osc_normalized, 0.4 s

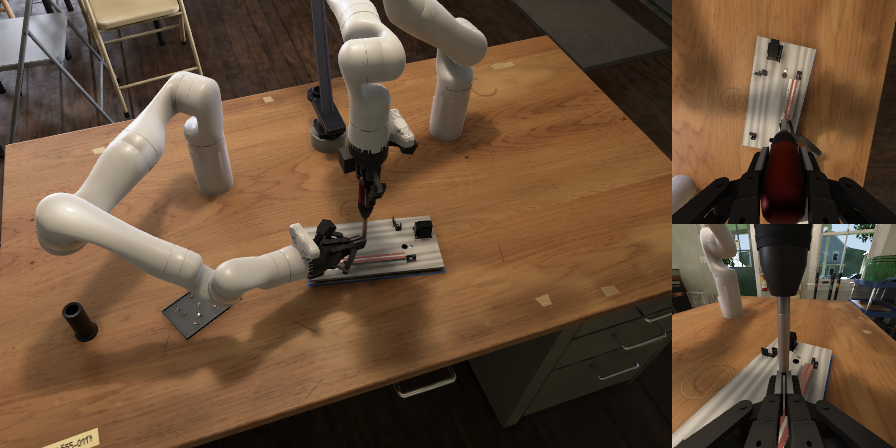R 428 -74 92, -25 93 -27, 97 26 0, 2. L 421 -52 250, -1 2 -100, 100 1 -1, 32. Camera 1155 -357 1109, -60 20 -77, 31 95 0

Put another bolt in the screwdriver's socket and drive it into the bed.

[0.000, 0.000, 0.000, 0.000, 0.000, 0.000, 0.61, 0.000, 0.000, 0.000, 0.000, 0.000, 0.000, 1.00]
